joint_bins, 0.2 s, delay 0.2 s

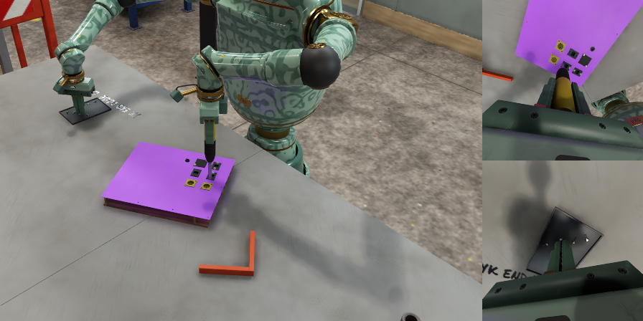R joints 74 64 -92 79 -119 77 -43, 482 -457 15, 0 0 -100, 64 -77 0, 2. L joints 114 33 -111 119 120 -87 64, 408 120 187, 0 1 -100, -70 -72 -1, 30. Torso joints 299. Base. Camera 1139 922 972, -57 -53 -63, -71 71 4

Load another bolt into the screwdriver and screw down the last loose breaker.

135 133 129 137 126 138 126 0 136 128 130 129 138 124 128 46 128 128 128 128
